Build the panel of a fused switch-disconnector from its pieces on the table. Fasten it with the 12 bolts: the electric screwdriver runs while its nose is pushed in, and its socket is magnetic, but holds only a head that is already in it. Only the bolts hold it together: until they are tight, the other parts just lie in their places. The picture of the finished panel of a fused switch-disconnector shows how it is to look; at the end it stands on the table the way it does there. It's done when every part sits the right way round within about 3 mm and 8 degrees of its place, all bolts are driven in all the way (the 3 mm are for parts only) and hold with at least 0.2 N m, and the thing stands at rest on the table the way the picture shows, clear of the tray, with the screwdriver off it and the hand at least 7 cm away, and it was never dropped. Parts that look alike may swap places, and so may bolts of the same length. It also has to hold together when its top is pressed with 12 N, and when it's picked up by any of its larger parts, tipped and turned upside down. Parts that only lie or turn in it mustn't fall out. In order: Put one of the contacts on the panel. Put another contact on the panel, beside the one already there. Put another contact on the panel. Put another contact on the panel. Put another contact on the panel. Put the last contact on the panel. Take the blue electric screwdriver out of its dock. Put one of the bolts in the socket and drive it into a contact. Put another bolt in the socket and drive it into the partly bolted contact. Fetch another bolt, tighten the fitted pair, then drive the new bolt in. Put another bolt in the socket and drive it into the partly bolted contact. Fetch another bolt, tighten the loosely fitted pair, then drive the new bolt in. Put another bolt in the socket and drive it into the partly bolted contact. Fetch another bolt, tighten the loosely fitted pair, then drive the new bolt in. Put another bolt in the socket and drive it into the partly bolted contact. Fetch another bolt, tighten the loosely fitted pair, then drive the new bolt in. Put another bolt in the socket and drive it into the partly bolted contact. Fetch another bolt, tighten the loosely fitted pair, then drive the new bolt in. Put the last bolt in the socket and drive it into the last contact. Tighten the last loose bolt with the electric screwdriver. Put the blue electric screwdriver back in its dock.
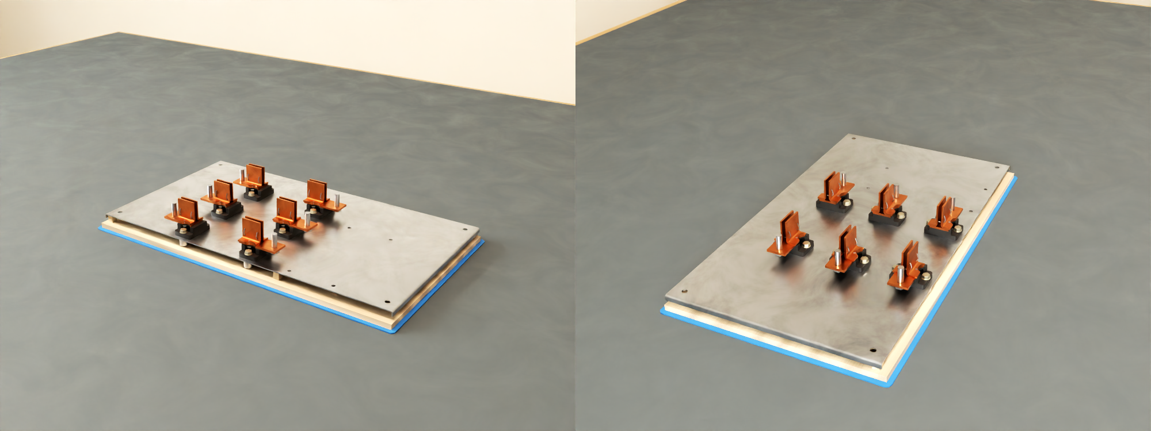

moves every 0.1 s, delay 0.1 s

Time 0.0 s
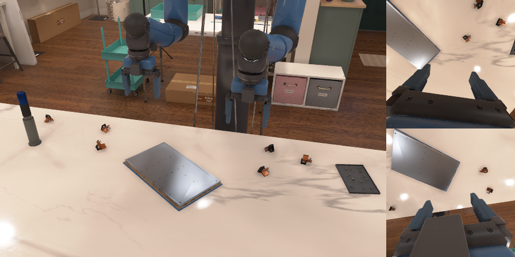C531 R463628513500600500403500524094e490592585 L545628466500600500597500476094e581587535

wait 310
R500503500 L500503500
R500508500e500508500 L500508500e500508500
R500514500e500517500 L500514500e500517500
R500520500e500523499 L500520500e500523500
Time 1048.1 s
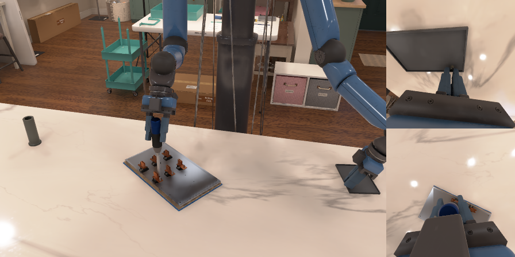C531 R477644467489586450403502524035e489606576 L631685465463592511471500404008e617595520

L500501500
L500501500
R500500500
R500500499
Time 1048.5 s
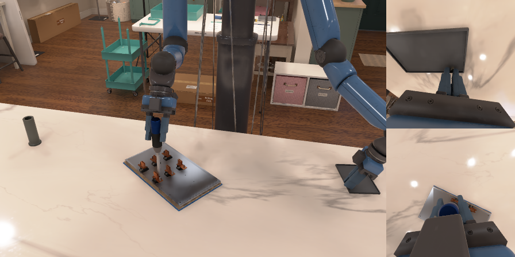C531 R477644467489586449403502524035e489606576 L631686465463592511471500404008e617595520

R500500498
R500500499
R501500501
hold
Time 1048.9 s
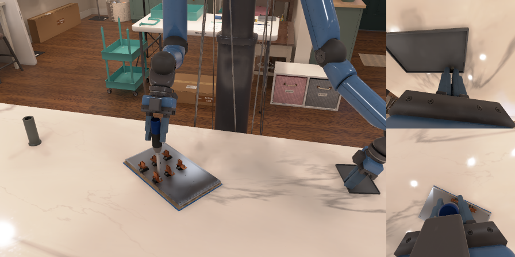C531 R477644467489586450403502524035e489606575 L631686465463592511471500404008e617595520

R502500501
R501500501500500500500
hold
R498499500
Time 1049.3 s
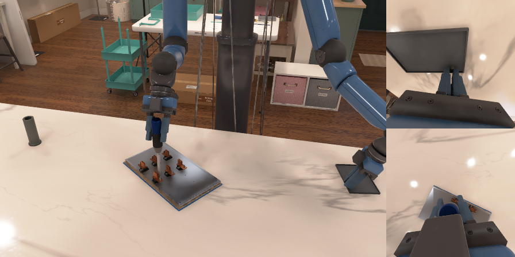C531 R478644468489585449403502524035e489606576 L631686465463592511471500404008e617595520

hold
R500499500
R501500500
hold
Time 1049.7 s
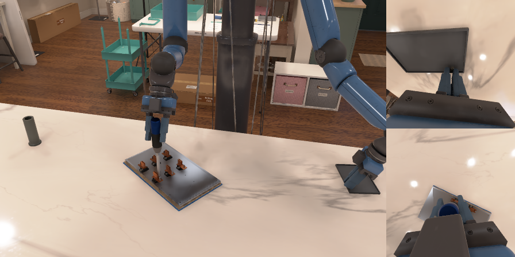C531 R477644467489586449403502524035e489606576 L631686465464592511471500404008e617595520

R501500500
R501500500
hold
R500499500
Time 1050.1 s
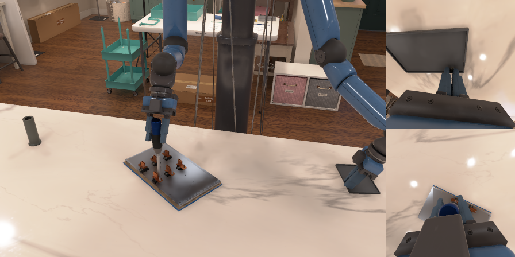C531 R478645467489585449403502524035e489606576 L631686465463592511471500404008e617595520

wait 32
L500500500500500500497
R500500500
R500501501
L500501501
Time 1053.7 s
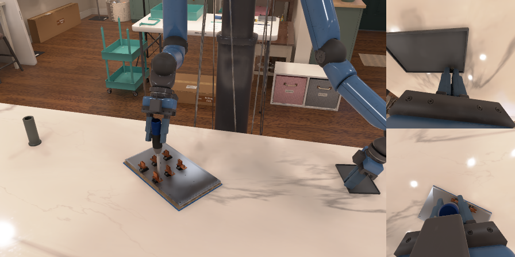C531 R477645467489586449403502524035e489606576 L631686465463592511471500404005e617595520

hold
hold
R501500501
R500500500 L500501501500500500496
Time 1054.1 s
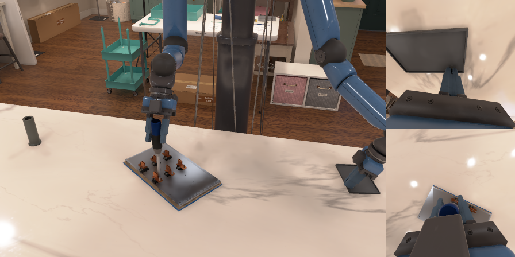C531 R477646468489585449403502524035e489606576 L631686465464593511471500404003e617595520

hold
R499499499
R500499499 L500501501500500500509
R501499500
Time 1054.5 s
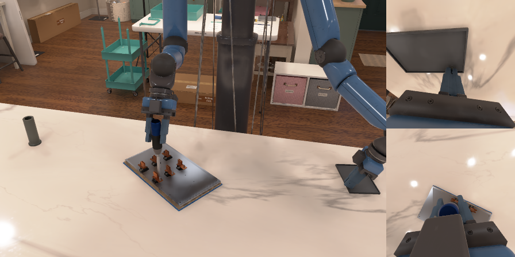C531 R477646467489586450403502524035e489606576 L631686465464593511471499404002e617595520

R502499501
R502500501
hold
R500500501
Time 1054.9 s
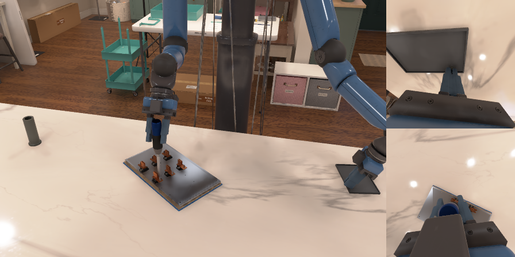C531 R478646468488585449403501524035e489606576 L631686465464593510471499404002e617595520

R498500501
R497500500
hold
R500501500
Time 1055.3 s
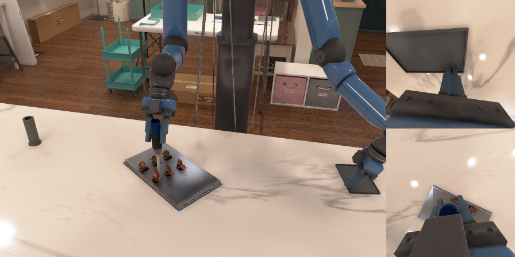C531 R477646468490586449403503524035e489606577 L631686465464593510471499404003e617595520

R501501500
hold
hold
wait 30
L500497500
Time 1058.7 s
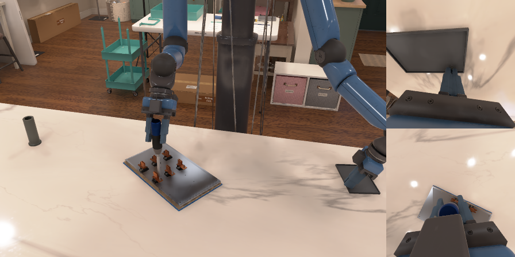C531 R477646468489585449403502524035e489606576 L631686465464593510471499404003e617595520

R500503500 L500489500
R501504501 L497481501501497500500
R500504501 L489477503503492501500
R500505501 L479480505506485501500
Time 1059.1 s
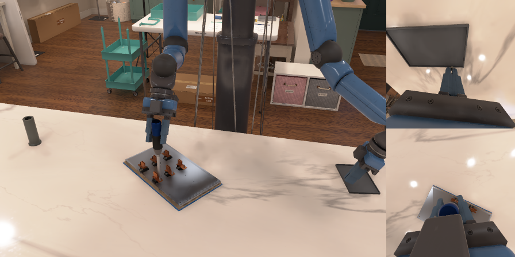C531 R478646468488585449403501524035e489606577 L631680466463592510475500403003e615597524

R500506501 L468488509509476501500
L461494511511470501500
L458497513512468502500
L458497513513468503500
